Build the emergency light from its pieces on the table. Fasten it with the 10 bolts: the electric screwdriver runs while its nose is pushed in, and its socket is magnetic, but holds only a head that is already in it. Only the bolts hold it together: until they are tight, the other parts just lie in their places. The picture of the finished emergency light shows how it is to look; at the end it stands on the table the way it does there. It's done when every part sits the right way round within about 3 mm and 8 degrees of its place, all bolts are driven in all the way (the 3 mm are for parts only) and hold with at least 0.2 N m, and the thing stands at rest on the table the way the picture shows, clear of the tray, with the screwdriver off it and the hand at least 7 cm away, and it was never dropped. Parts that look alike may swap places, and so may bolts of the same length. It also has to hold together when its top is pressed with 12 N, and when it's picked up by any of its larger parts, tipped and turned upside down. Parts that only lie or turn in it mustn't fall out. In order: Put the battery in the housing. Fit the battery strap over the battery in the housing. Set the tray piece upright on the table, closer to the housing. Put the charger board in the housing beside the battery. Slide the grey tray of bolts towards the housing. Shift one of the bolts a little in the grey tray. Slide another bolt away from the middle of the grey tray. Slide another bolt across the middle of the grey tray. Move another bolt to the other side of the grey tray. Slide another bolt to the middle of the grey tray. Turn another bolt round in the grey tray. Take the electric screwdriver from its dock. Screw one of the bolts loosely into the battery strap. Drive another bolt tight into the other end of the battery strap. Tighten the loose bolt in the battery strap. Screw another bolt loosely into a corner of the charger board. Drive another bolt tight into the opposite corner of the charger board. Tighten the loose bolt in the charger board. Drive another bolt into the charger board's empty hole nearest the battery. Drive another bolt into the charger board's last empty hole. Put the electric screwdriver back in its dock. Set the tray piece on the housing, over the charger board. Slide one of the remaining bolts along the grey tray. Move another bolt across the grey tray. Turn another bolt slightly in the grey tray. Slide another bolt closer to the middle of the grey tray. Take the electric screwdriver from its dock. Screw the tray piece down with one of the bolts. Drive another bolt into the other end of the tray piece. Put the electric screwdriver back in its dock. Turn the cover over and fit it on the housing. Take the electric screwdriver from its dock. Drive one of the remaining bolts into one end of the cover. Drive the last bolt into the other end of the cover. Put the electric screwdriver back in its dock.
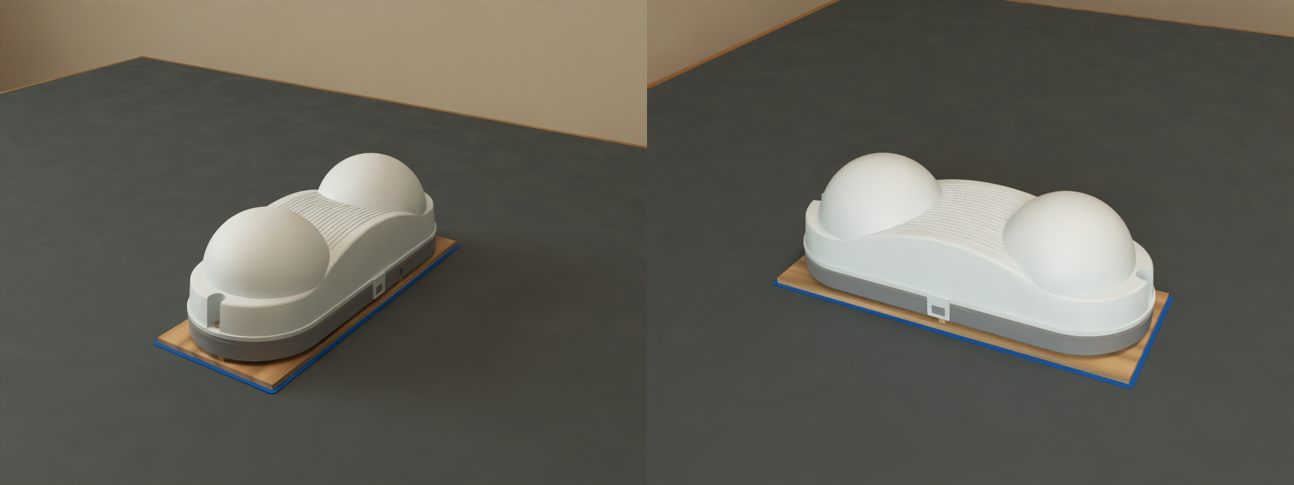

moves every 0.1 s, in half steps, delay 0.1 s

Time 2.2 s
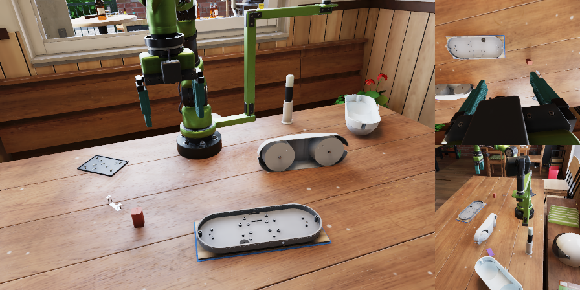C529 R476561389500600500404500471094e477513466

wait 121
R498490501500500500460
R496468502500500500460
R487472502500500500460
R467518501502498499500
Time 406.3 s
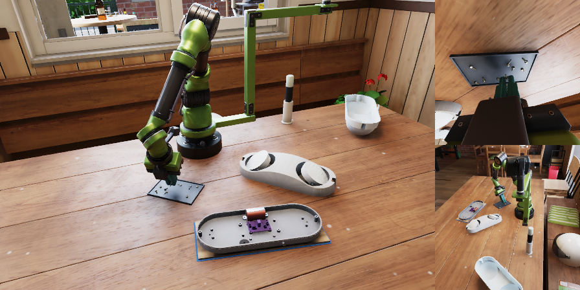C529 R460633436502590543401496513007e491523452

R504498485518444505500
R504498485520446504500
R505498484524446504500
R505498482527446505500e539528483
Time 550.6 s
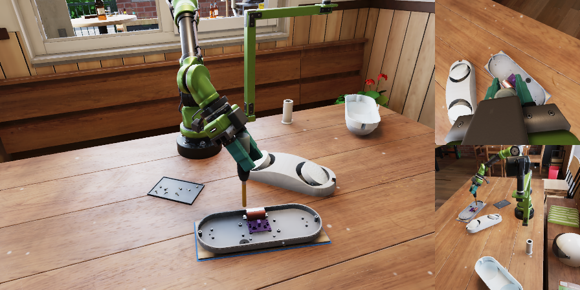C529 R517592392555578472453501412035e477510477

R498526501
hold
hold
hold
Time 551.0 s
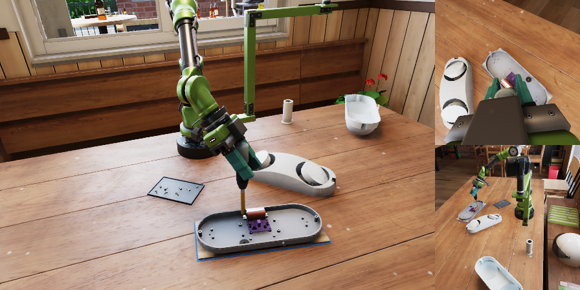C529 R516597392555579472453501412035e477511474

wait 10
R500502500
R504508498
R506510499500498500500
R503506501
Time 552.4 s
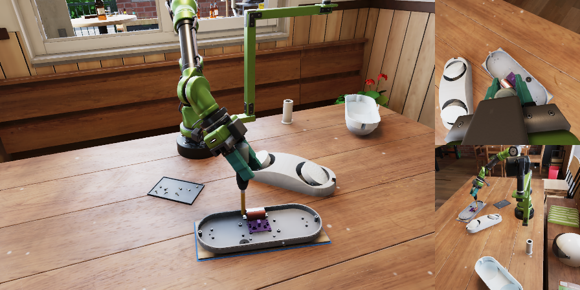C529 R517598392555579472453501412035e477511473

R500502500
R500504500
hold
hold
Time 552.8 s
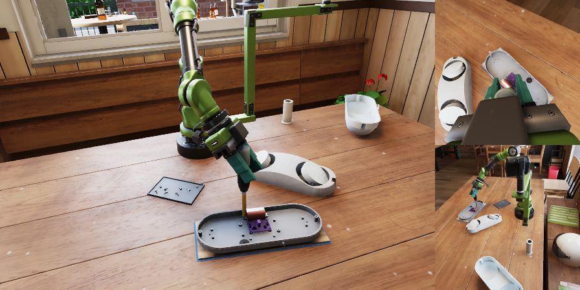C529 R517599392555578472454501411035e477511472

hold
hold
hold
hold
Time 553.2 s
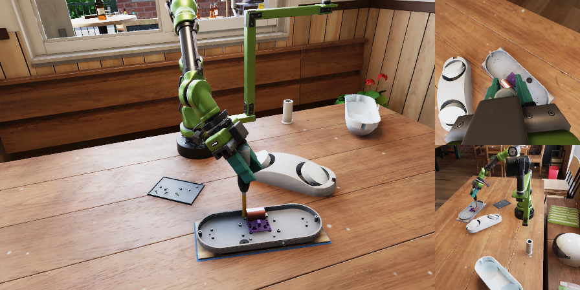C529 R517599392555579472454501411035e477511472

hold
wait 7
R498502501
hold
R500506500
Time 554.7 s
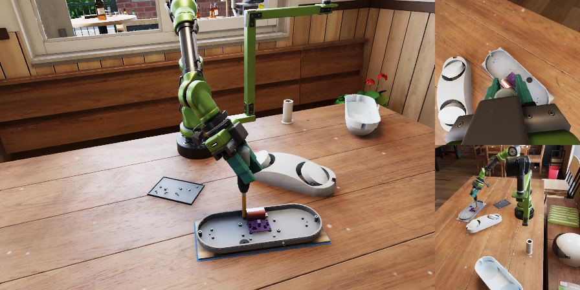C529 R517600392555579472454501411035e477511472

R500506500
hold
hold
hold
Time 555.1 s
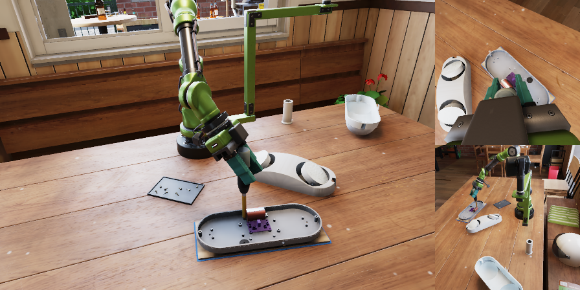C529 R517600392555578472454501411035e477511472

hold
hold
hold
hold
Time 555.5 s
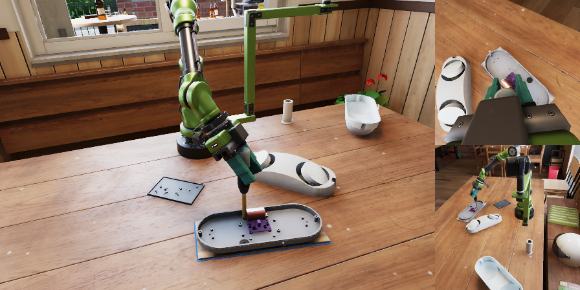C529 R517600392555578472454501411035e477511472

hold
hold
hold
hold
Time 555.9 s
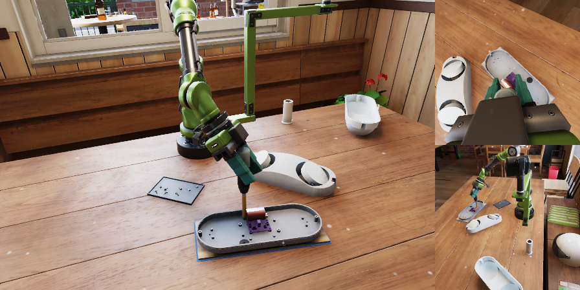C529 R517600392555578472454501411035e477511472

hold
hold
hold
hold
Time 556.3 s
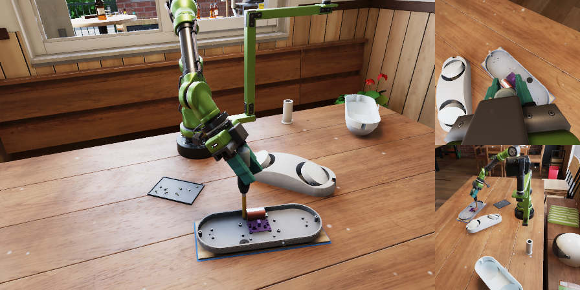C529 R517600392555578472454501411035e477511472

hold
hold
hold
hold
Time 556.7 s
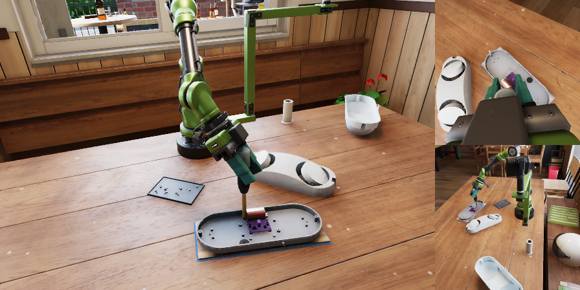C529 R517600392555578472454501411035e477511472

hold
R500506500
R500508500
hold
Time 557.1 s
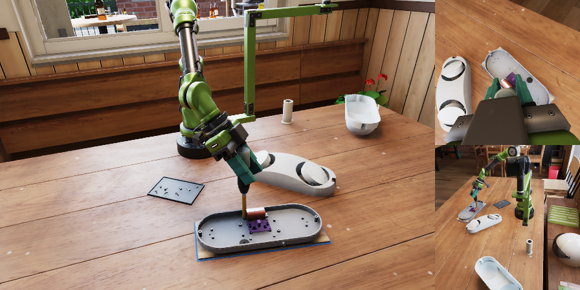C529 R517600392555578472454501411035e477511472

R500508500
hold
hold
R500508500
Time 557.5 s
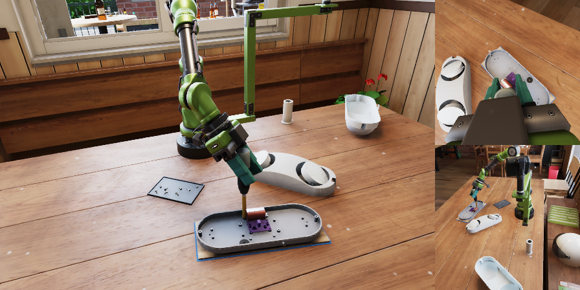C529 R517601392555579472454501411035e477511471

hold
hold
hold
hold
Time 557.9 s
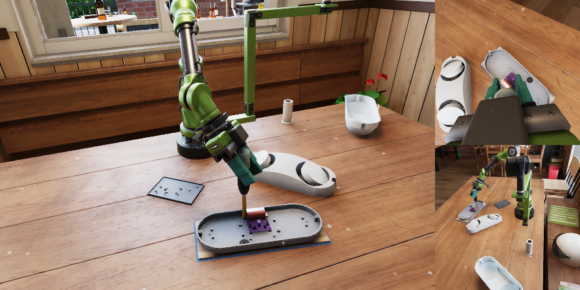C529 R517601392555578472454501411035e477511471

R500508500
hold
R500508500
hold
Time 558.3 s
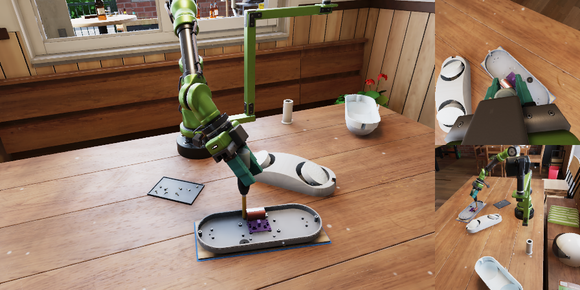C529 R517601392555579472454501411035e477511471

hold
hold
hold
hold
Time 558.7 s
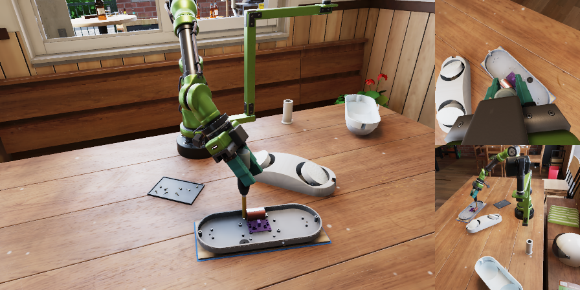C529 R517601392555579472454501411035e477512471

hold
hold
hold
hold
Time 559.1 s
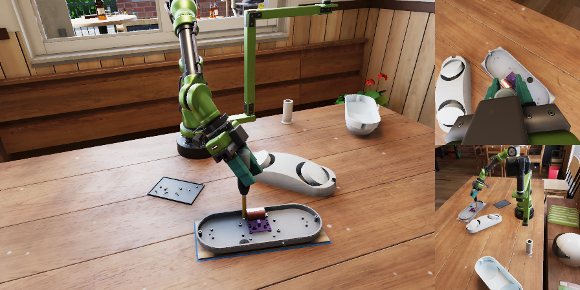C529 R517601392555579472454501411035e477512471

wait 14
R498504501
R499496503500494500500
R499490503500492500500
R501490502
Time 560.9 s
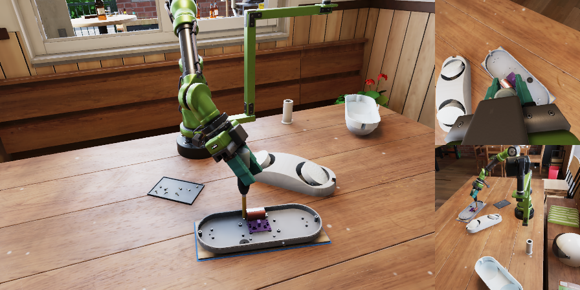C529 R517601392556578472454501411035e477511471

R501488502500498500500
hold
hold
hold
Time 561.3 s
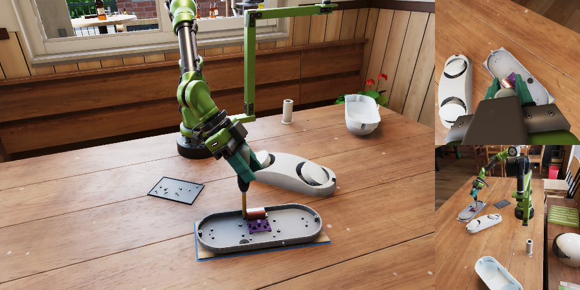C529 R517599393557578474457501409035e476511472

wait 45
R500496500
R499474498
R495450498503500501500
R472446498512502501500
R447456497525504501500
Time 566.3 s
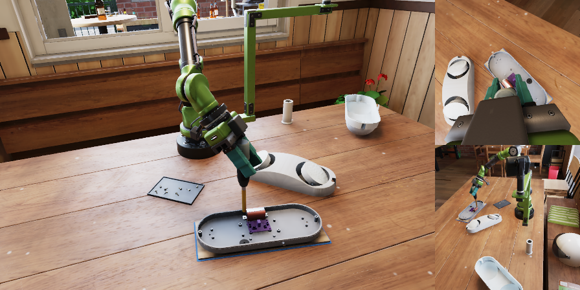C529 R517594392557579475458502409035e477510474

R428482494537506502500
R420506493542508504500
R420524491546510506500
R422534492545510509500
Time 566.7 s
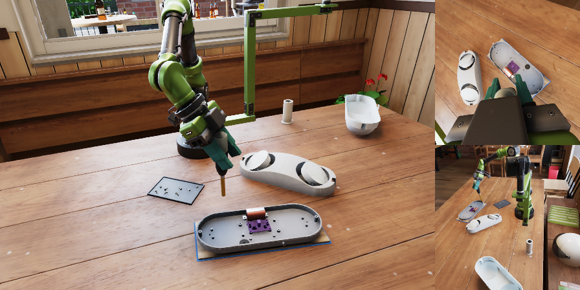C529 R503589391554584493453523414035e474513468

R424540495543510510500
R423544498544512512500
R423548502543510514500
R423552507542510517500
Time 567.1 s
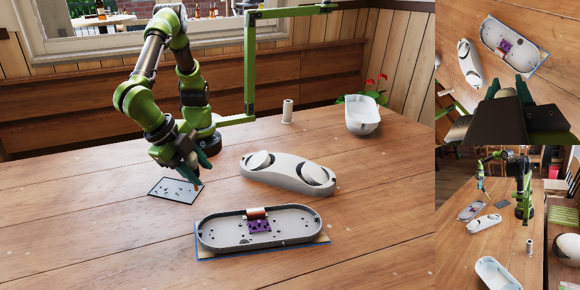C529 R487596390549586515446543428035e469522452

R425558511543510519500
R428562516541510520500
R435564521537508520500
R442562527532506520500
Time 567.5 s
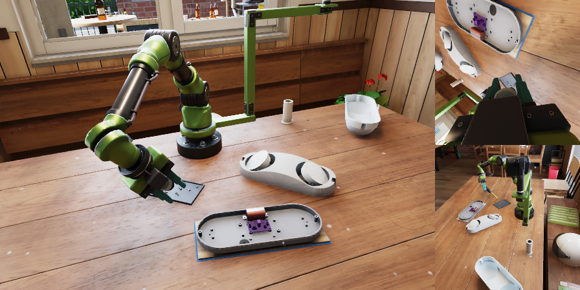C529 R469610392538582542433556452035e464535439

R459556529521504514500
R473546531511502508500e504514489
R487534527506500504500
R496526520
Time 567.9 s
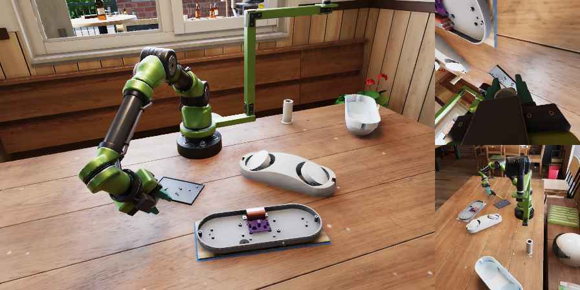C529 R459623399532578555425556464035e463543433

R499514512
R500504504
hold
R500498500
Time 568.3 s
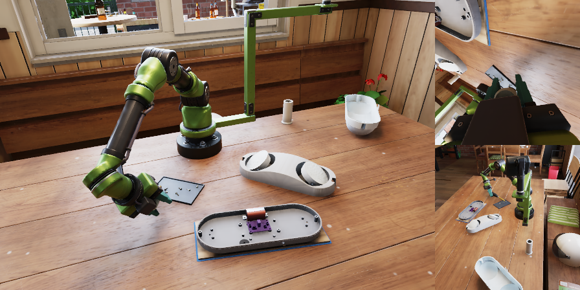C529 R458627402531577556425556465035e463543433

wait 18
R501500502
R501504502
R500506504
R499504507
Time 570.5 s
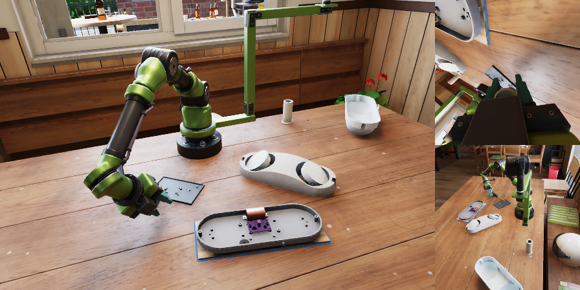C529 R458627402531577555425556465035e463543433

R498500510
R498498510
R498498510
R499500512
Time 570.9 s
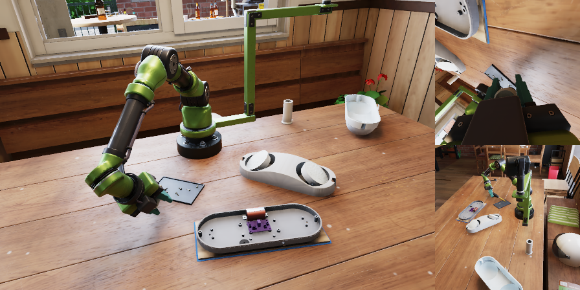C529 R458628404531577555425556465035e463542434

R496500515
R495498516500502500500
R489498514500508500500
R480500514500518500500
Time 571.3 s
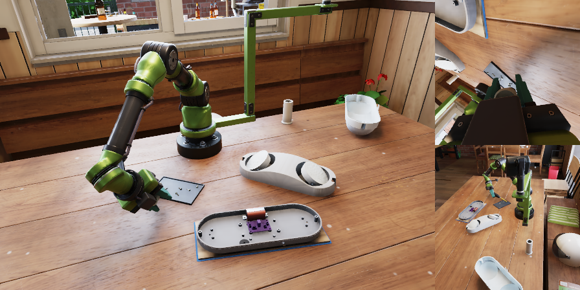C529 R457628407532577555424556466035e463540435

R473500513500524500500
R471500514500524500500
R478498515500518500500
R489498514500508500500
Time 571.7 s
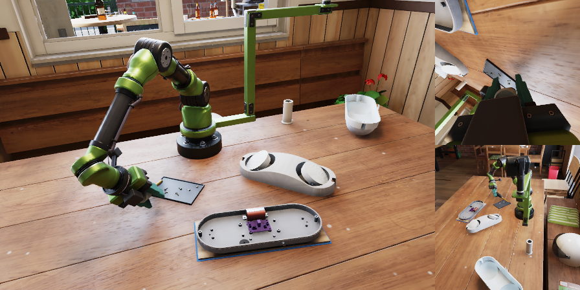C529 R452628410541577549420556479035e459538437

R498500510
R501500511
R497500508501504502500
R487500506501512506500
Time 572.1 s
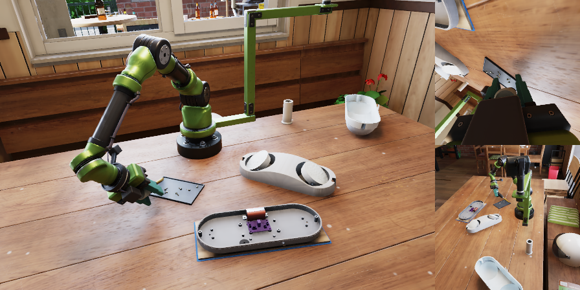C529 R451628413542577548419556481035e458537439

R484500504502516513500
R488500504503514519500
R493502504506512526500
R493502504507512532500
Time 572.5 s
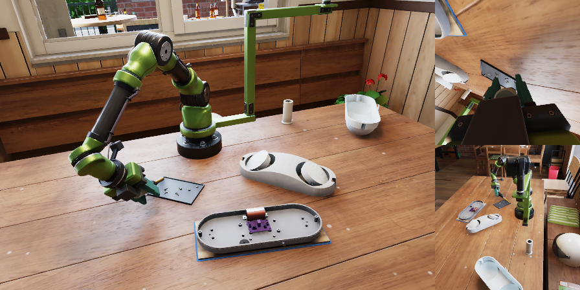C529 R449628413539581543412547491035e459535440

R493504504508514534500
R491504504509514536500
R491502504509514536500
R491500504506516535500
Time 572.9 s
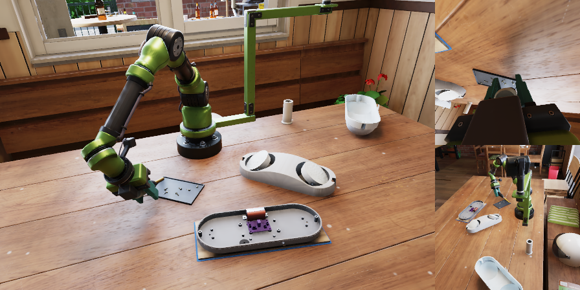C529 R447629413522587543403523504035e467532441

R491500504506516535500
R491500504508516534500
R494500501507512528500
R498500501503506514500
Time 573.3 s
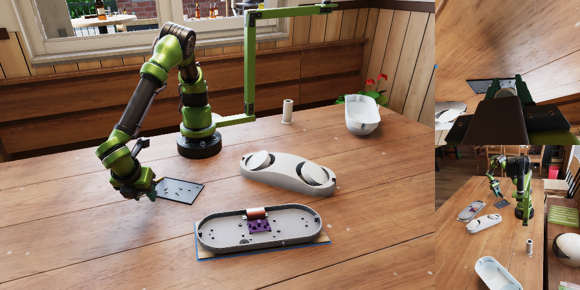C529 R445629414505589546401497516035e474531441

R500500500
hold
hold
hold
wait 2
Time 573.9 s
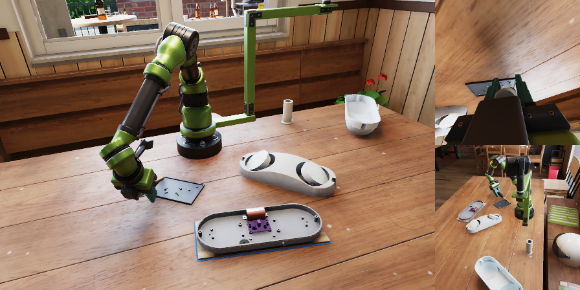C529 R445629414503589546402494518035e476532440

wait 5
R500496500
R499492498
R505490488
R511490477
R514492471
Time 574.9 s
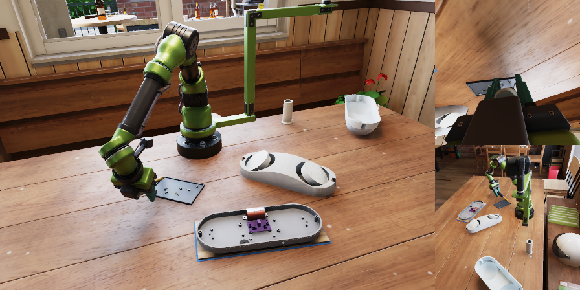C529 R445628413503589546402494518035e476531441

R514494469
R509498478
hold
hold
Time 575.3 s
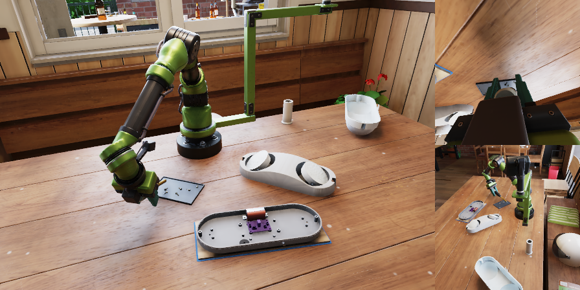C529 R448627407503589546402494518035e477534438

hold
hold
R500498500
hold
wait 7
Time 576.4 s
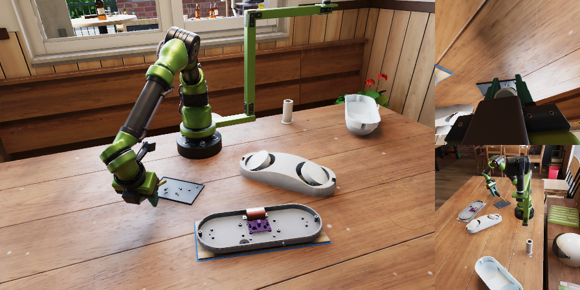C529 R448627407503589546402494518035e477534438

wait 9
R500496500
R507476496498500501500
R517452489496500500500
R536438478487500502500
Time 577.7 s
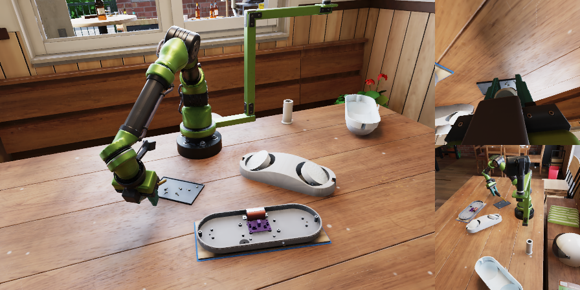C529 R448625406502589545402493518035e478533439

R555434466479500502500
R571438463470500502500
R577444462466500503500
R582448462464500504500
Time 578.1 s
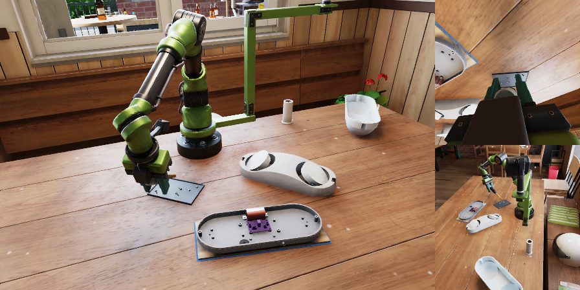C529 R460611400501595530402495519035e482524449

R583450461463502503500
R585454464463502503500
R585456469462500505500
R586458471462500505500
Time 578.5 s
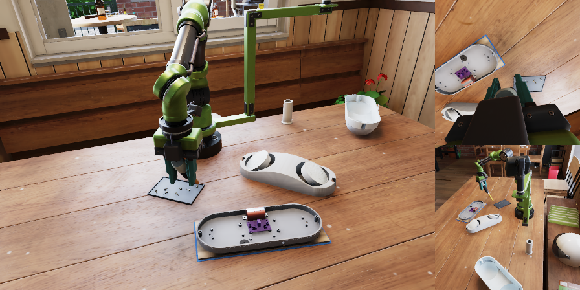C529 R478601392498600502402498521035e487516463

R586460471462500505500
R589464472463500507500
R590466475463500507500
R590472478462500505500
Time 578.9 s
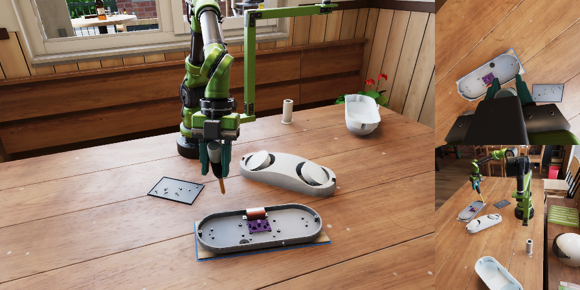C529 R497592385493596473402499521035e490512474

R586478480464500504500
R579490483469502504500
R571502485475502504500e546510506
R553520485484500504500
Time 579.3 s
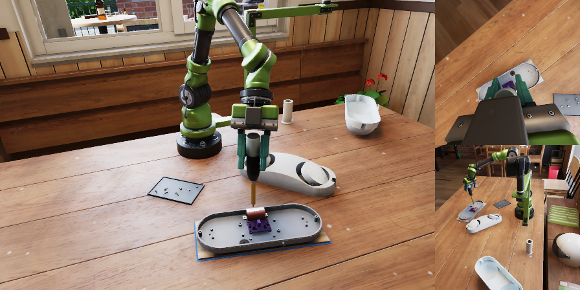C529 R516588381489585448402500522035e496512478

R536532487490500503500
R518536491
R506532499
R501520502500500500500
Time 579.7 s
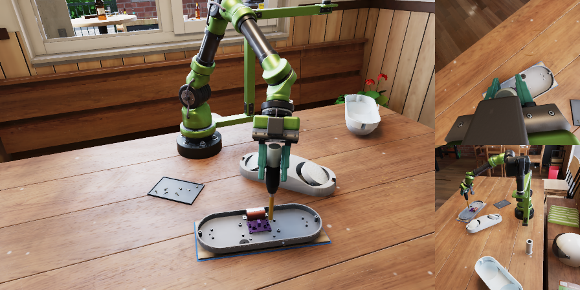C529 R525593378487579441402500522035e505515477

hold
hold
hold
hold
hold
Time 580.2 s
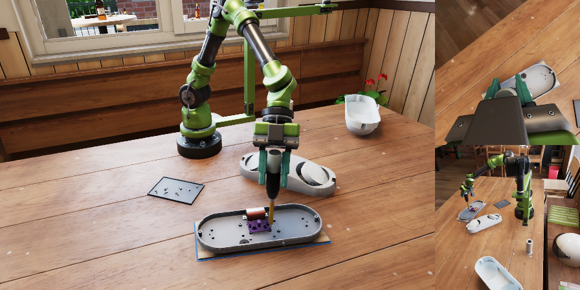C529 R525597378487579441402500522035e506516476

hold
hold
hold
hold
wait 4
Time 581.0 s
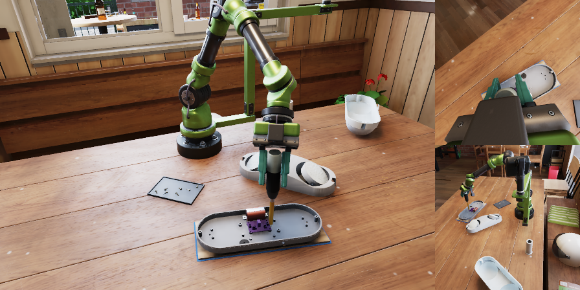C529 R525597378487579441402500522035e506516476

R497500499
R496502497
hold
hold
hold
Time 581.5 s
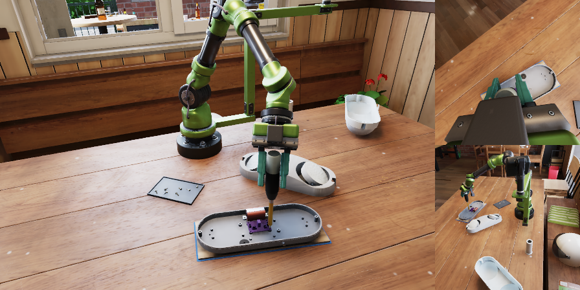C529 R525597378487579441402500522035e506516476

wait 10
R500500500
R500502500
R500504500
R500506500
hold
hold
